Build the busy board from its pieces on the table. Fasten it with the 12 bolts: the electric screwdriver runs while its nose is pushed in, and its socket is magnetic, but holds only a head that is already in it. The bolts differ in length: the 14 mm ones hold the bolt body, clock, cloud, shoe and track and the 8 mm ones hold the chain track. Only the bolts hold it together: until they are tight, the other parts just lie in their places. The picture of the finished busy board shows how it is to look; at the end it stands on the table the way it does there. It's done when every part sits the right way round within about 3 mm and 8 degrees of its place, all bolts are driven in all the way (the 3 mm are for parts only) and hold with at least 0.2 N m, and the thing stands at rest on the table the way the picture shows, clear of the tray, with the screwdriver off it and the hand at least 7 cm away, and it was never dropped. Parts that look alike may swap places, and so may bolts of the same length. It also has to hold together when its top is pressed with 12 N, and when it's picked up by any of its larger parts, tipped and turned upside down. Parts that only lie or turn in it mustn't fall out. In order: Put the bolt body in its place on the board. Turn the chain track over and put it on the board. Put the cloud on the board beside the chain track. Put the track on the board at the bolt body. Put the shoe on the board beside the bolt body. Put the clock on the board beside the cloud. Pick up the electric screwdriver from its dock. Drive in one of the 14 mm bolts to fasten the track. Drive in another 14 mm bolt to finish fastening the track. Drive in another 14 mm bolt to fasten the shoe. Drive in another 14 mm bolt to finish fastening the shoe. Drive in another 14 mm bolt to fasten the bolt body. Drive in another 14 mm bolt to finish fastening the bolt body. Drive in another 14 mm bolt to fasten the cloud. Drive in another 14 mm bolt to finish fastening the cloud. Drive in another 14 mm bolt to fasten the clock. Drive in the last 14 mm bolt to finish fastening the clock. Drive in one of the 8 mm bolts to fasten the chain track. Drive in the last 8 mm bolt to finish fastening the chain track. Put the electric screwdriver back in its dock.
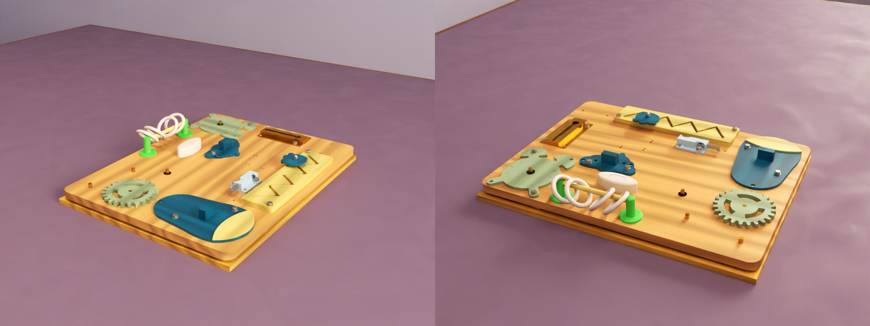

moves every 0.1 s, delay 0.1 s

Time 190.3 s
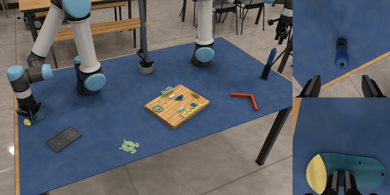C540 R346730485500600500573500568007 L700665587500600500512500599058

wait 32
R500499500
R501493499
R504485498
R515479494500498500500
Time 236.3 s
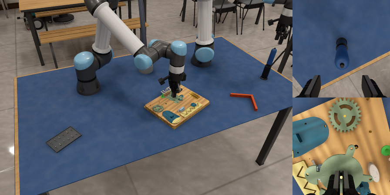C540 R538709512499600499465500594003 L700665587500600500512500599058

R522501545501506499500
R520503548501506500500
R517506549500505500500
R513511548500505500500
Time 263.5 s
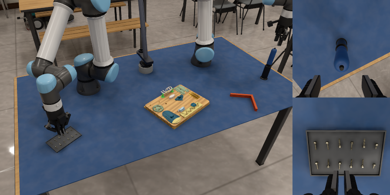C540 R397717447501600499565500576008 L700669587500600500512500599058

R482515498497501498500 L500537500
R490511498498500499500 L499533500
R496507498499500499500 L499524500
R498505499 L499516500
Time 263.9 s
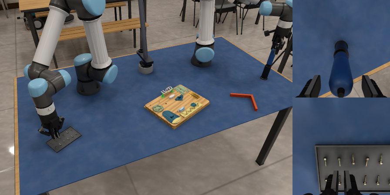C540 R390724446504600496565500576008 L700684587499600500512500599058

L499508500
L499505500
R500500500
hold
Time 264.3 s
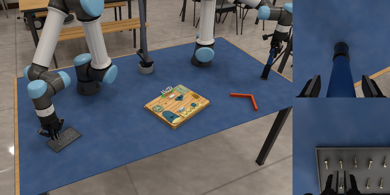C540 R389725446505600496565500576008 L700689587499600500512500599058

L501499500500500500460
L501500500500500500460
L500500500500500500460
L500500500500500500466
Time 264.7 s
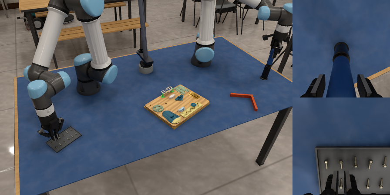C540 R389725446505600495565500576008 L700689587500600500512500599033

hold
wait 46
R500502500
R500506500
R500507500
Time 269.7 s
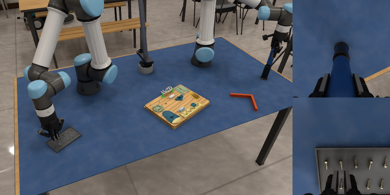C540 R389726446505600495565500576008 L700689587500600500512500599032

R500507500
R500506500
R500505500
R500504500
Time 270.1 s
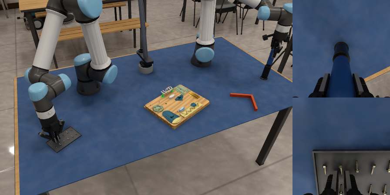C540 R389729445505600495565500576008 L700689587500600500512500599032

R500504500
R500503500
R500502500
R500503501
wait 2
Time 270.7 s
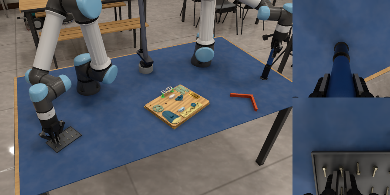C540 R389730445505600495565501576008 L700689587500600500512500599032

hold
hold
hold
hold
hold
hold
hold
R500502501
R500501500
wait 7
R500501500500500500497
hold
hold
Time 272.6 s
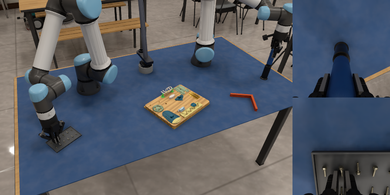C540 R389730445505600496565500576002 L700689587500600500512500599032

hold
hold
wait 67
R501501501500500500503
hold
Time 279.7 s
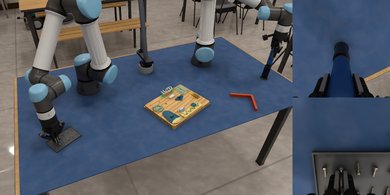C540 R389730445504600495565501576002 L700689587500600500512500599032

hold
R500501500
hold
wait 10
R500501500500500500497
